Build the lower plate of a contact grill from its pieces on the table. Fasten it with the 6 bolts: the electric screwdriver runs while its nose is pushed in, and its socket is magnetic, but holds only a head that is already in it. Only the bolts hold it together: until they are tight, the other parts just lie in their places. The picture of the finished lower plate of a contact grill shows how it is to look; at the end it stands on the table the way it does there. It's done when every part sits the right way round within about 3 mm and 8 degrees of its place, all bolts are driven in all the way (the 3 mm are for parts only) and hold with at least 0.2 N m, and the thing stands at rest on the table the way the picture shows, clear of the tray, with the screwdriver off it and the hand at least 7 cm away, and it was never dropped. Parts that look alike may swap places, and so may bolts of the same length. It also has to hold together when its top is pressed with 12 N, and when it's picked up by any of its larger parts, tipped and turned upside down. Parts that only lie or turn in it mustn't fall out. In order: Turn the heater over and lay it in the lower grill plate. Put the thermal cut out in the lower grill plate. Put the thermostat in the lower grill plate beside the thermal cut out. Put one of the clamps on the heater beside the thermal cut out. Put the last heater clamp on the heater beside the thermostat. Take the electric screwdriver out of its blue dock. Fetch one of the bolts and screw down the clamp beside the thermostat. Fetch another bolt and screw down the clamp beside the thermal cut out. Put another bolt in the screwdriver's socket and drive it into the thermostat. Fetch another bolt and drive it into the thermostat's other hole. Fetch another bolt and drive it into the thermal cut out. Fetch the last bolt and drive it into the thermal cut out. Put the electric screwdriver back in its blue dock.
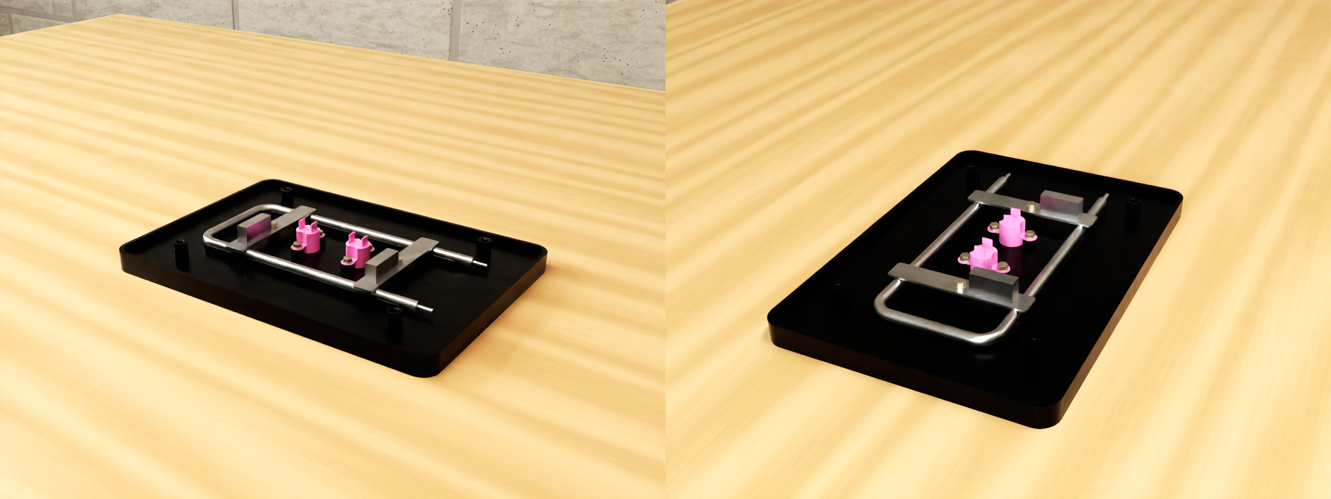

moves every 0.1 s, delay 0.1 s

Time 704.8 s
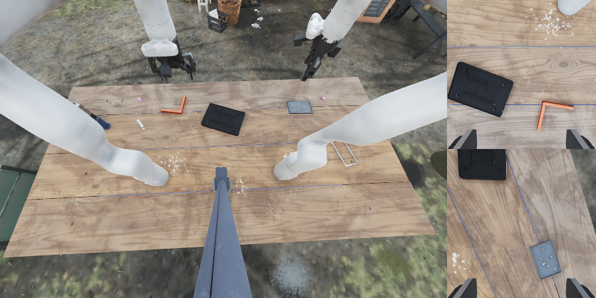C569 R581614376498600509538493592085e590525291 L454608359499600500400499496085e411524293

R518507501500525502500
R517508501500525501500
R518508501500525501500
R519509502500525501500
R518509502500525502500
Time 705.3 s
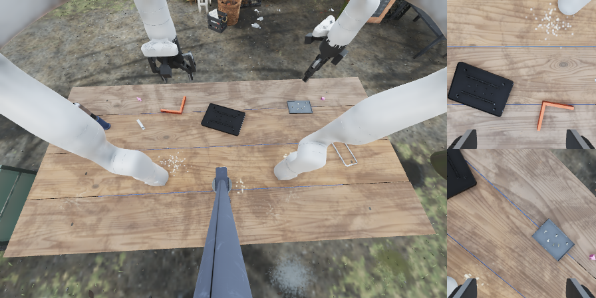C569 R591618377499600509576495565085e581524292 L454608359499600500400499496085e411524293

R518510501500525502500e472501514
R521510500500526501500
R520510500500525501500e477503519
R520510499500525501500
R521510499501525502500
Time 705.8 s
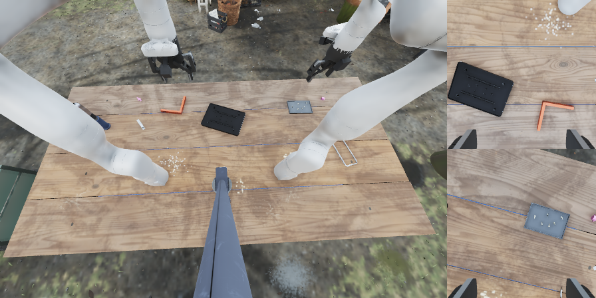C569 R601624377500600509597498524085e565525302 L454608359499600500400499496085e411524293

R522511498501525502500e483506524
R523512498500525501500
R522512497500525501500
R523512496500525501500
R523512495500525501500
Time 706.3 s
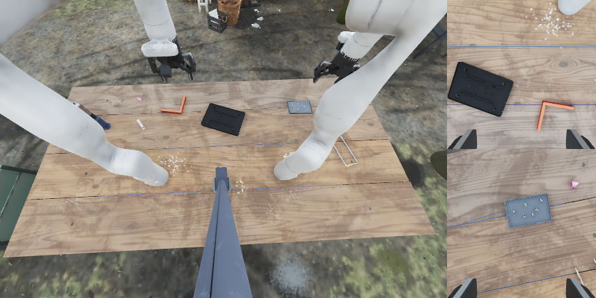C569 R612630375501600508597501478085e557529315 L454608359499600500400499496085e411524293

R522512494500525502500
R523512492500525502500
R523512490500525501500e500510526
R523513489500525501500
R523514488501525501500
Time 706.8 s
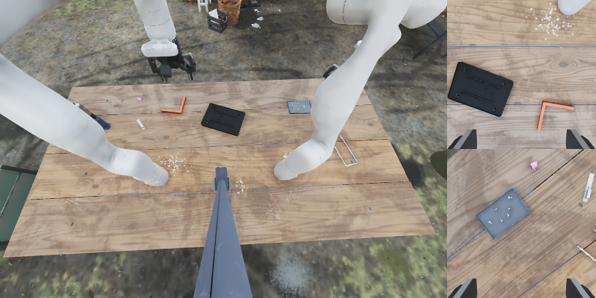C569 R624636371502600507577503436085e556533330 L454608359499600500400499496085e411524293

R523514488501525501500
R523515487500526501500e508513528
R523515487500526501500
R523515486500525501500
R523514486500525501500
